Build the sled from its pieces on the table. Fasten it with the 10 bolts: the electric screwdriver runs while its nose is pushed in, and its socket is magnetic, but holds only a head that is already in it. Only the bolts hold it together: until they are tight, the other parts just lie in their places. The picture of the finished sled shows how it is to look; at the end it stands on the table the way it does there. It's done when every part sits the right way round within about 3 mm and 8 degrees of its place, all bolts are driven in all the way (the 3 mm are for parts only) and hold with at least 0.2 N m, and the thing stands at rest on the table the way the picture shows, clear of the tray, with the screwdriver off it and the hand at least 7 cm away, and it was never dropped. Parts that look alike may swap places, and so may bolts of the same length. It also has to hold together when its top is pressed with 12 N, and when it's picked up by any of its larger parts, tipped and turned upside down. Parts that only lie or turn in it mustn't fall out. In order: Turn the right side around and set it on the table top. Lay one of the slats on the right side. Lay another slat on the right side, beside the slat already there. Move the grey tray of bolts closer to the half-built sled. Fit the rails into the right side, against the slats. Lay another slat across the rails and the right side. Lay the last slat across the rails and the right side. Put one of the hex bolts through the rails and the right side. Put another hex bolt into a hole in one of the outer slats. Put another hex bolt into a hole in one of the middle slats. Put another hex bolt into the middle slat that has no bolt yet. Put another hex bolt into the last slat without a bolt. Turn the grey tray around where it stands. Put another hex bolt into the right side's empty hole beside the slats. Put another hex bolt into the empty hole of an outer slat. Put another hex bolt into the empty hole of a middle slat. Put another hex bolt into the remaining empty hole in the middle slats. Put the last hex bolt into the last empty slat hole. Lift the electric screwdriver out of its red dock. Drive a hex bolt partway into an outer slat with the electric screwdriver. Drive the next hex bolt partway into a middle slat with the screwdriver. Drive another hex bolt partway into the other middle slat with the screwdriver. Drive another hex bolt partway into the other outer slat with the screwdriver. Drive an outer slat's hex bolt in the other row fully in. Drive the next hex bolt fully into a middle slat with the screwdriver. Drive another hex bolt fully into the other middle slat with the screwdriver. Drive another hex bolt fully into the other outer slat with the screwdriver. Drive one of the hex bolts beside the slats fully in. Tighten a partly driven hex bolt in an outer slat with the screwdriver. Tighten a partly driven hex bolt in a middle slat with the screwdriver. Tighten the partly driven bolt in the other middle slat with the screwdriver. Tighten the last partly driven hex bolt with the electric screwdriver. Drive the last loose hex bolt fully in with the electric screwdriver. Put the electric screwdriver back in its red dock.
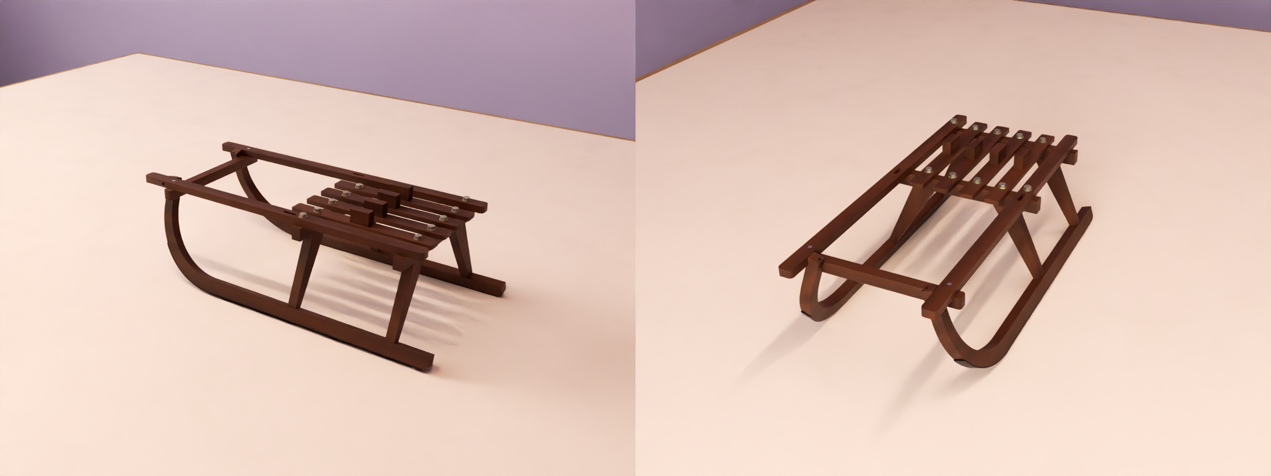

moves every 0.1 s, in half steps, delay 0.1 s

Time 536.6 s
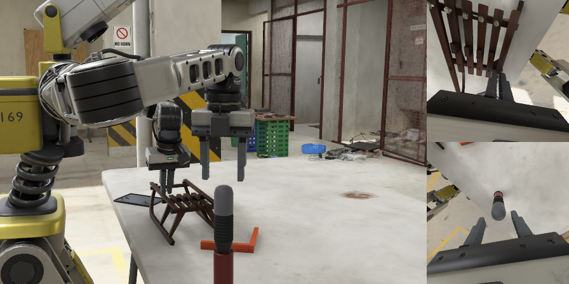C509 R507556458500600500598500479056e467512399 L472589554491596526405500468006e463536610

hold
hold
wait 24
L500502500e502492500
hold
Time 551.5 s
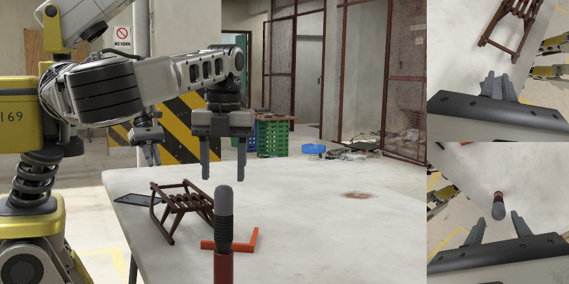C509 R507556458500600500598500479056e467512399 L457583615534580451418500443017e373514641

L420516548472492479500
L423526543474492481500e457506473
Re500494500 L432544535476492482500
L444558525478492482500e500526502
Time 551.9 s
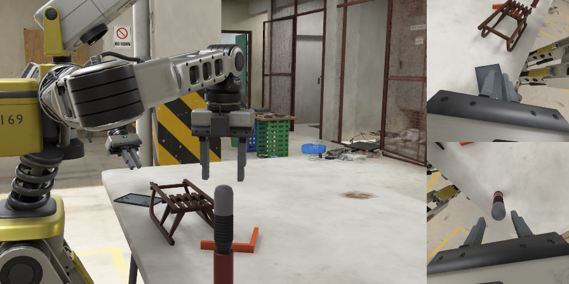C509 R507556458500600500598500479056e467513399 L439588625549562439422500437017e359513634

Re498496500 L461566515481494485500e524528518
L477564509486496488500e546520530
L490554506492498492500
L496546501e553510528
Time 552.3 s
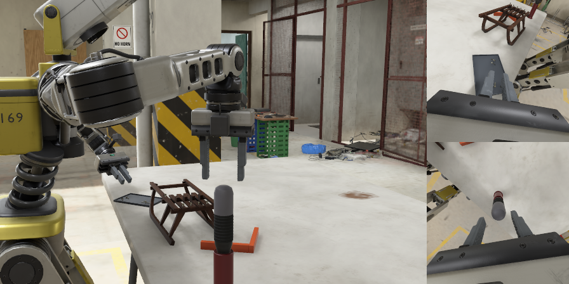C509 R507556458500600500598500479056e467512399 L432602628558548434425500434017e364517637

L500532500
L500524500
L500512500
hold
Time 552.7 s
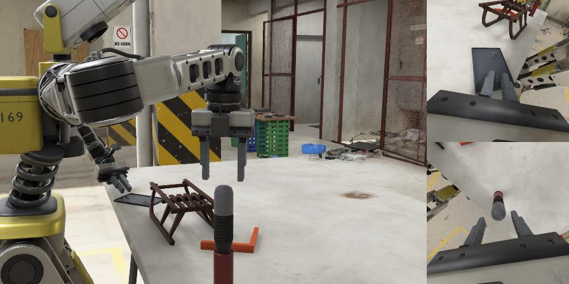C509 R507556458500600500598500479056e467512399 L432608629558547434425500434017e373519641

hold
hold
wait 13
L500500500500498500496
L500504500
